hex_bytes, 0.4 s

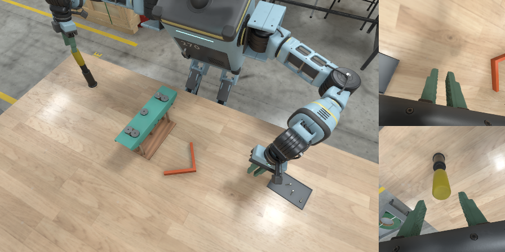R -543 653 854, -16 98 -15, 68 0 -74, 58. L 214 792 313, -31 95 -3, -89 -28 37, 15. Base. Camera 901, -2 84 54, 100 2 0

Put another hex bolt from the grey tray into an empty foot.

80080080080080080079161538B833A7E693813DCE800800800
